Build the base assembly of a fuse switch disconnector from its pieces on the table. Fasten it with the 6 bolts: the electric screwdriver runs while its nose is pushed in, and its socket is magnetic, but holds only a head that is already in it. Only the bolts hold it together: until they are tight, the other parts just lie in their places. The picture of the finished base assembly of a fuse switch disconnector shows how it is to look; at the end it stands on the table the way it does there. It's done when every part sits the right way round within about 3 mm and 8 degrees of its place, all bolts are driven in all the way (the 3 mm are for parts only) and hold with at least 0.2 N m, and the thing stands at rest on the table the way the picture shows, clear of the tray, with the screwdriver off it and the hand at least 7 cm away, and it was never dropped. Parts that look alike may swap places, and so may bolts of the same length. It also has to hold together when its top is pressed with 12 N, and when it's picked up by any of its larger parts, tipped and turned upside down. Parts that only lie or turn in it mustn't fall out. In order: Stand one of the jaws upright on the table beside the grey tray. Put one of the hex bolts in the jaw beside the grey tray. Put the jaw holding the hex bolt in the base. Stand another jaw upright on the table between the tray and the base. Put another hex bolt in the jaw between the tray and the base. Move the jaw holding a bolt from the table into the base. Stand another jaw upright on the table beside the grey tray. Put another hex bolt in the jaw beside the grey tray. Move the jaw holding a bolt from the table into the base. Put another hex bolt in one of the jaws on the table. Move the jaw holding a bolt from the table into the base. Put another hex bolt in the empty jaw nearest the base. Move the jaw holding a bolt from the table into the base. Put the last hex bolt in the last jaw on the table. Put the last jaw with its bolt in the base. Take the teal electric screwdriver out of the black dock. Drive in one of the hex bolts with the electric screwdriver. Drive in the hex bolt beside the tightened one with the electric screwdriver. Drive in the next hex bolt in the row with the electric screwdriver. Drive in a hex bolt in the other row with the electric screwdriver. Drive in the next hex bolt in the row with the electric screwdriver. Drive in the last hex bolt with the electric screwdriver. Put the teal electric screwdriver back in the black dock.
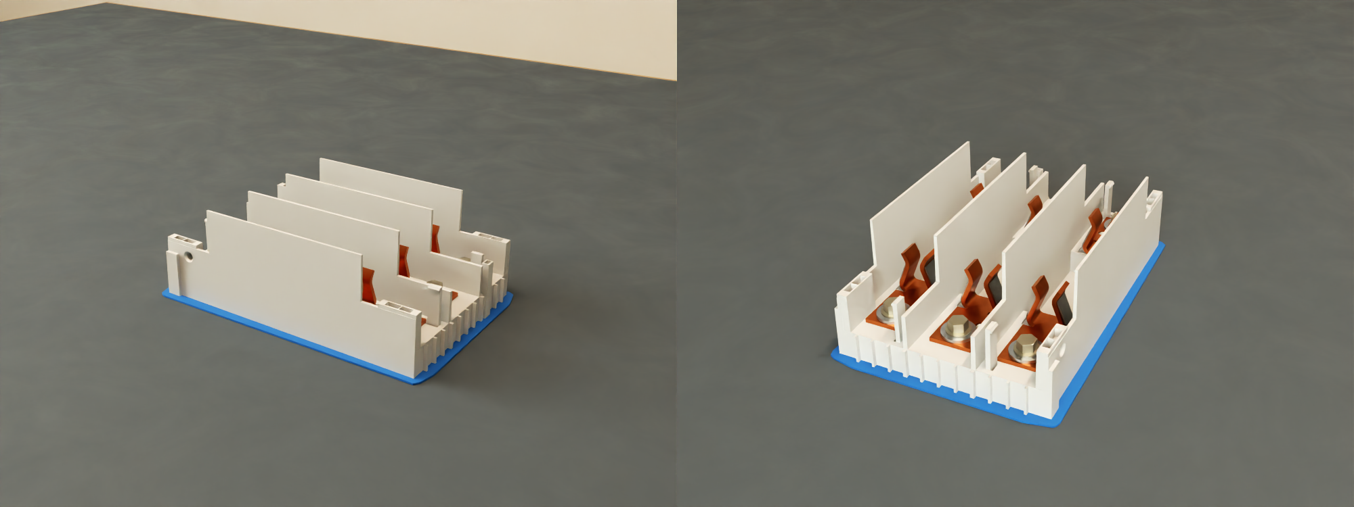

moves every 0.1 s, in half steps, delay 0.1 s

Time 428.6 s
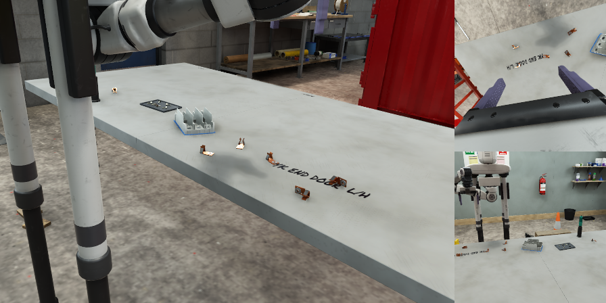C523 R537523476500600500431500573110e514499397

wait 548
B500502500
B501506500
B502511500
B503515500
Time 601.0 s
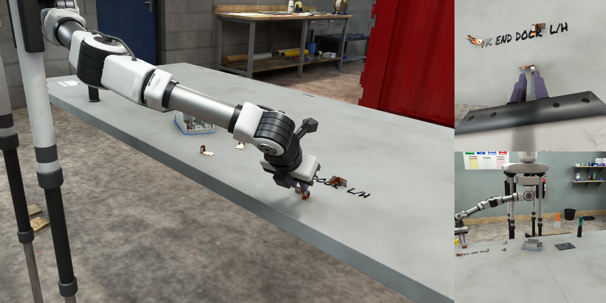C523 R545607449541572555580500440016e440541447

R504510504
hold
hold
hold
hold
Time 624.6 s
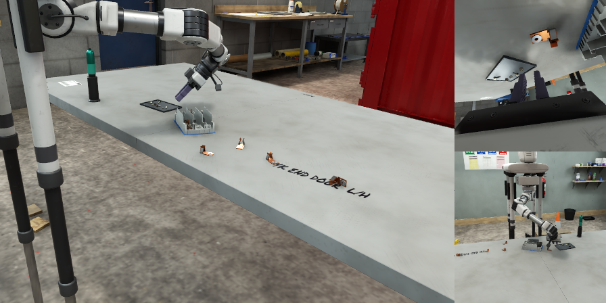C523 R452604623433574491514500401017e475530545

R457530520500506498500
R476526509
R490516503
R496508500
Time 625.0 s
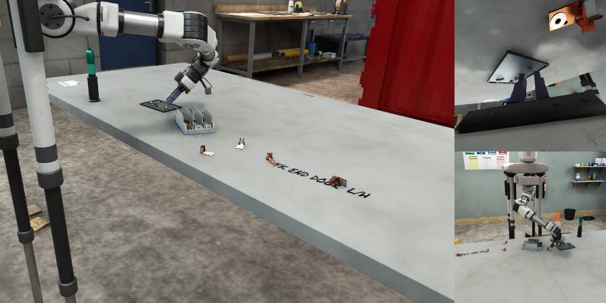C523 R445609626433574492511500401017e475532547

hold
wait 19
R498502498
R496504498500504500500
R494508496500506500500
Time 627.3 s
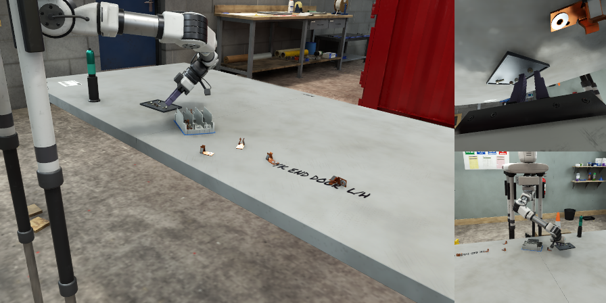C523 R445610625433574492511500401017e475532546

R490512497500506500500
R488514497500504500500
R488512499
R492508498
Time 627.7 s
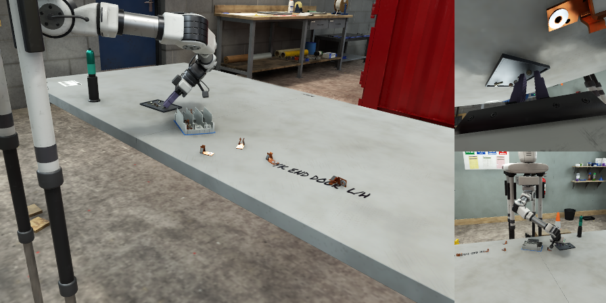C523 R443612625433574495507500400017e475533545

hold
hold
R500498502500500500483
hold
R500500500
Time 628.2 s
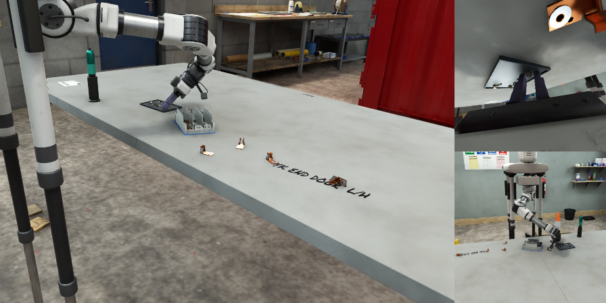C523 R442613625433574495507500400017e475533545

hold
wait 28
R500500500
R500496500
R502490500
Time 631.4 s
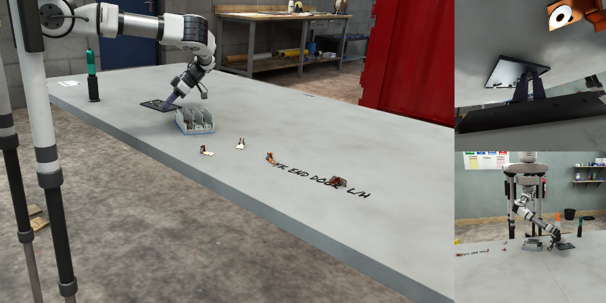C523 R442613625433574495507500400010e475533545

R504484500500504494500
R508482500499508486500
R514486497501512478500
R522492495501514472500
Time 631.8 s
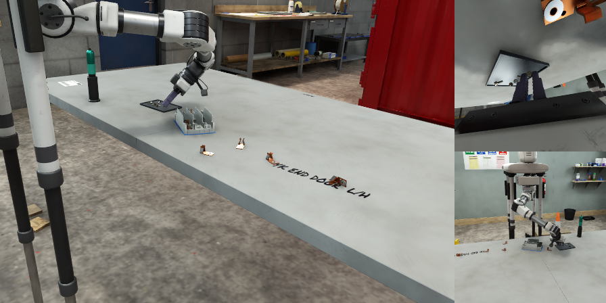C523 R443610625438578497504499400010e476527542

R524496493500516468500
R524496493498518466500
R524496493498518464500
R524498491496518464500
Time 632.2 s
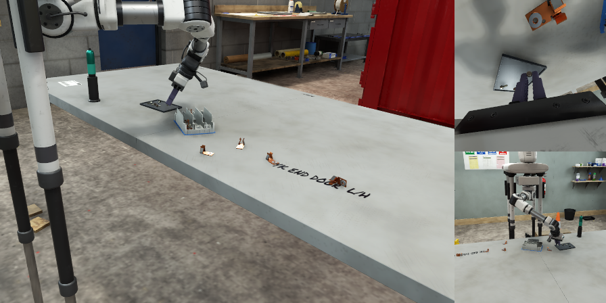C523 R448609623457590503492499400010e476514540

R524496491496516466500
R526496491494516466500e485440517
R524496491492518466500e485456519
R524498491490518466500e487470519
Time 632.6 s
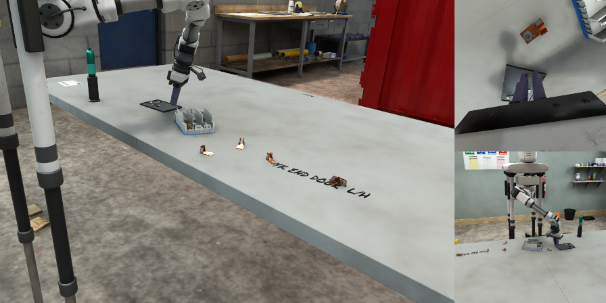C523 R453608621481598504480500402010e473502543

R524498493490518466500e487480521
R526496493490518466500e489486523
R524496491488518467500e491494524
R524496491488516467500e491502528
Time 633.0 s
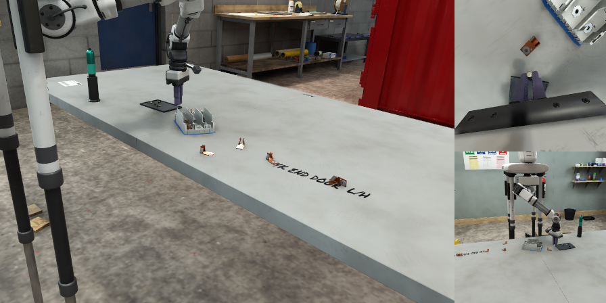C523 R458607620505600498467500406010e471499548

R524498493486516467500e492510532
R524498495486518469500e492518534
R522498495484518471500e492524536
R522498493482516471500
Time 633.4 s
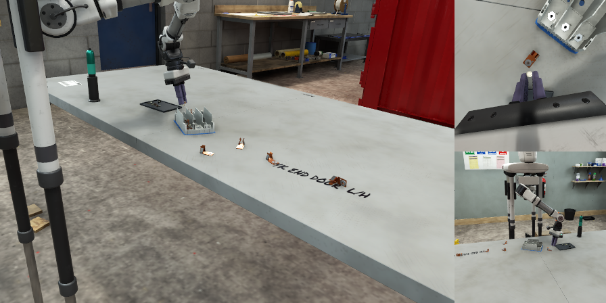C523 R463607618526596487455500411010e470502554

R518504493485512477500
R514514493489510483500
R508520496493506490500
R502518498496502496500
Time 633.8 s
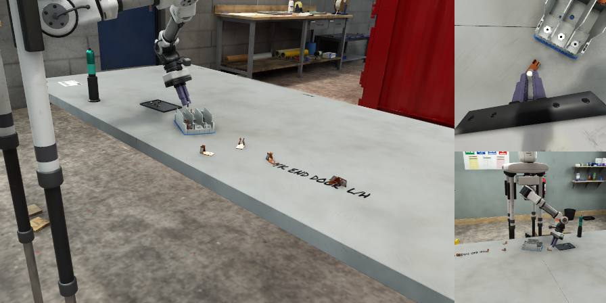C523 R466609617538589475448499415010e467505561

R500512500
hold
hold
hold
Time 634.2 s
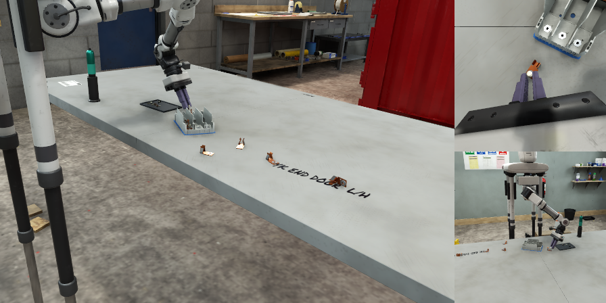C523 R467611617539588474447498415010e467506562

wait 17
R500506498
R500510498
R500510500
R502508500
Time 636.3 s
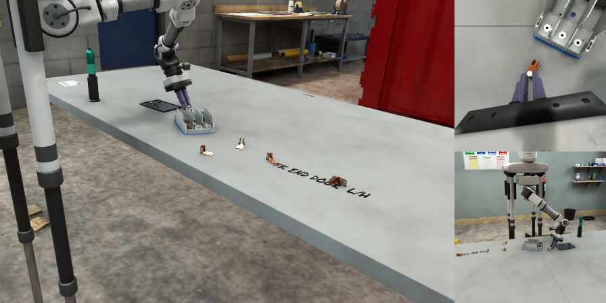C523 R467612617539588474447498415010e467507562

R502506498498500496500
R504506498494500492500
R502506498487500487500
R500508500485500483500e484528535
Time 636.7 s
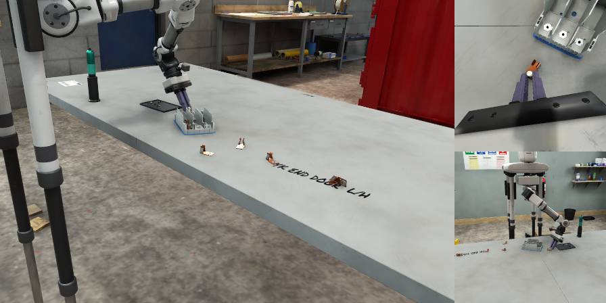C523 R467613616542586472447498415010e465508566

R500506502489500485500
hold
R500500500
hold
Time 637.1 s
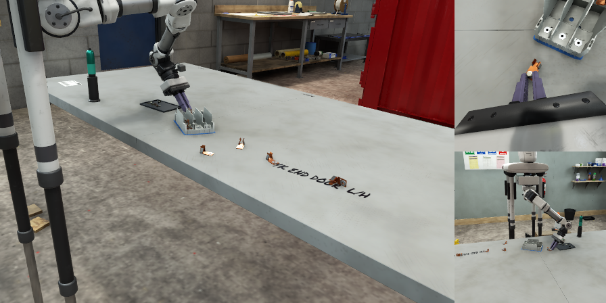C523 R467613617549580466447497415010e463511569

hold
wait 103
R500500500500500500514
R500500500500500500507
hold
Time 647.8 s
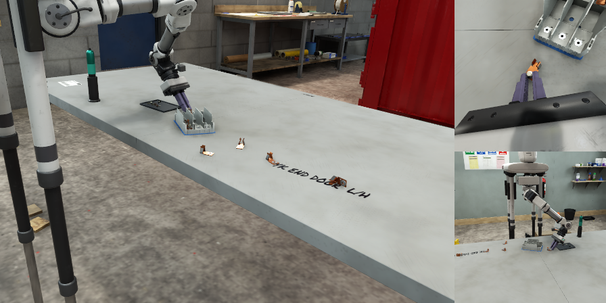C523 R467613616549581467447497415017e463511569

hold
R500498500
R498494502
R496488502500498502496
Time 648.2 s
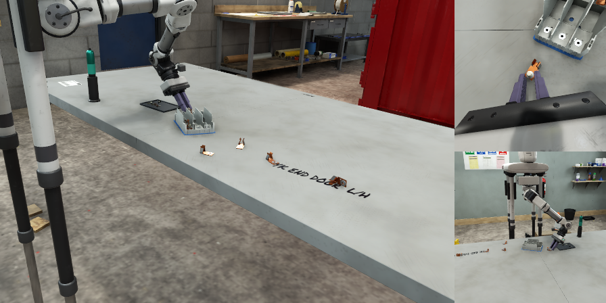C523 R467613617549581467447497415017e463511569

R496482502504492504500
R498480500508486508500
R500484498513480513500
R502490494513476517500
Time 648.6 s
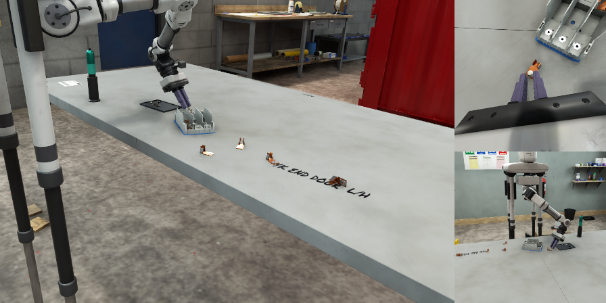C523 R466609617547585475455499411013e466506564

R503492490511472519500
R501492490509470524500
R504490492507470524500
R505492490505470524500
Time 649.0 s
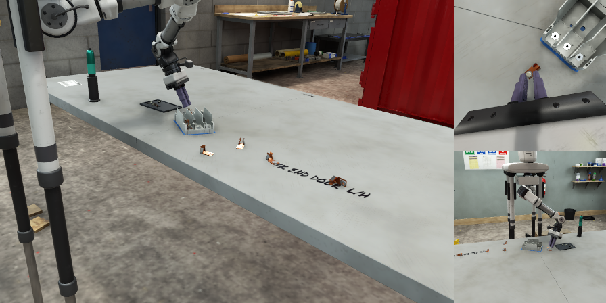C523 R467608615537592490474500403013e471502551

R505492490505470524500
R508492492503470526500
R506492492503470526500
R506494492501470526500
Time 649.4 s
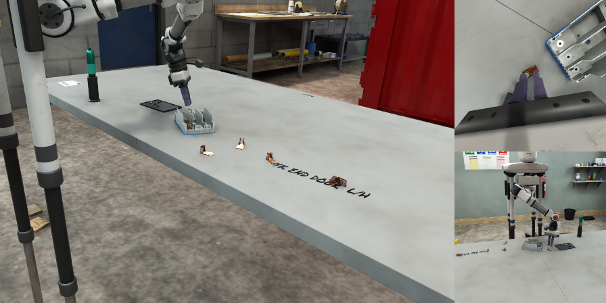C523 R468606613521598499496499400013e474501539

R506496492499470524500
R506498492497470524500
R506500492495474522500
R504502492493480516500
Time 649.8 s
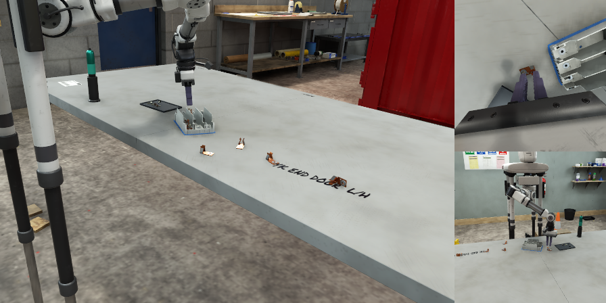C523 R469605611505600500517499401013e476505532

R502506494495486510500
R500508496496492504500
hold
R500502500
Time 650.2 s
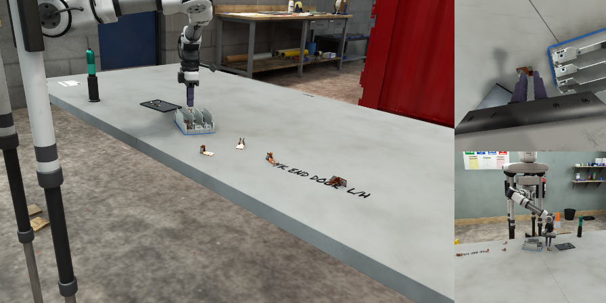C523 R469606610500600497523497403013e477507532

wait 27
R500502500502500500500
R502506500
R500514498504502502500
R500520498
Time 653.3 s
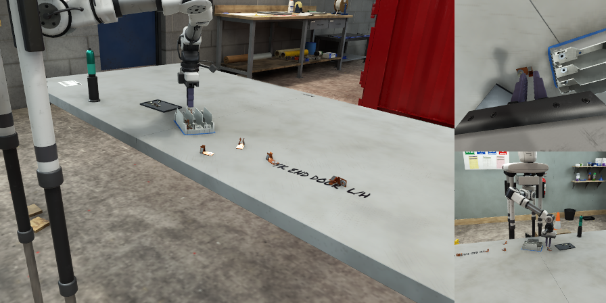C523 R469607610500600498523498403013e477507531

R500526500502500500500
R500524502
R500518500
R500510498
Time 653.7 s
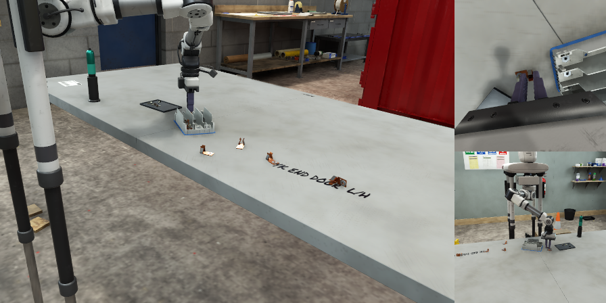C523 R469612610500600499523499403013e478510531

hold
hold
R500500500500500500486
hold
hold
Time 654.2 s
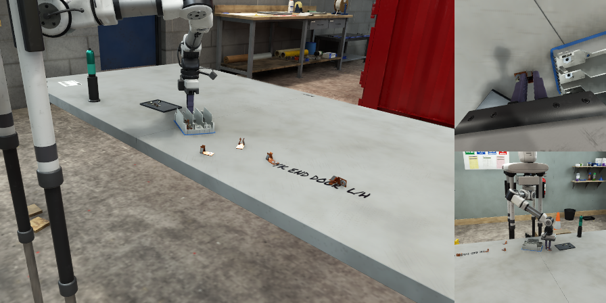C523 R469613610500600499523499403013e478511531

hold
hold
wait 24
R500498500
R500492502
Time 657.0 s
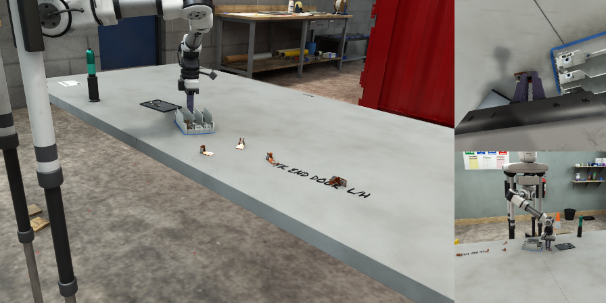C523 R469613610500600499523499403009e478510531

R500482500
R501468490
R503456474500498500500
R505448450500494502500
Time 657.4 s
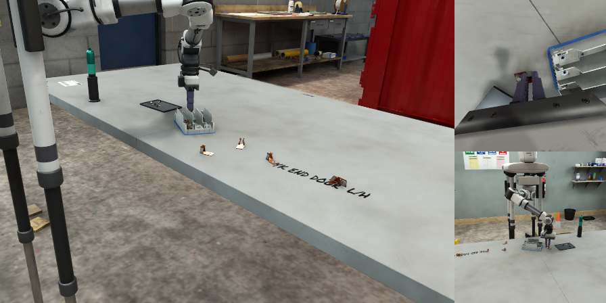C523 R469607608500600499523499403009e477506528

R506446432500492502500
R512444417500490500500
R512450417500490500500
R510470429500492500500e486478425
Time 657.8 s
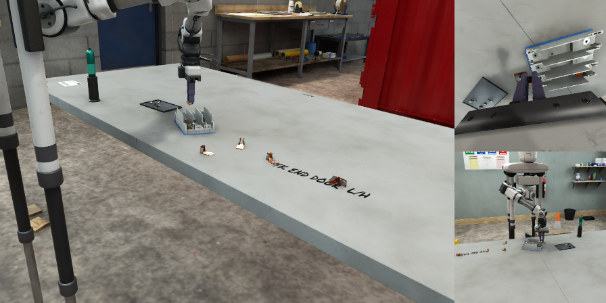C523 R472596592500600500530500404009e475497511

R505494450e495512442
R503524476e506540468
R502538494500498500500
R500538500
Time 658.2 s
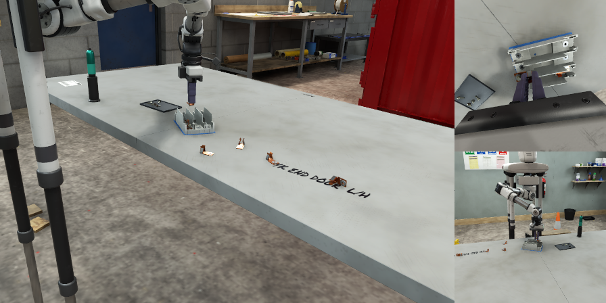C523 R472599586500600500532500405009e475502504

R500524502
R500512500
hold
hold
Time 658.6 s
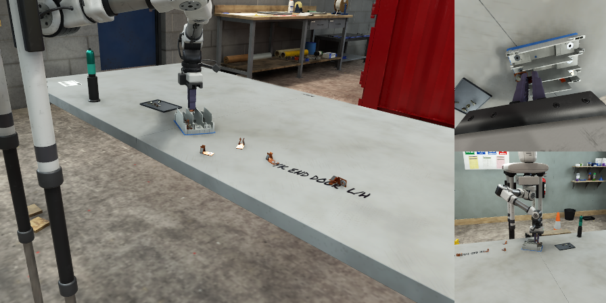C523 R472602586500600500532500405009e476503504

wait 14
R500502498498500500500
R502504496496502502500
R502508498
R500512500
R500512500
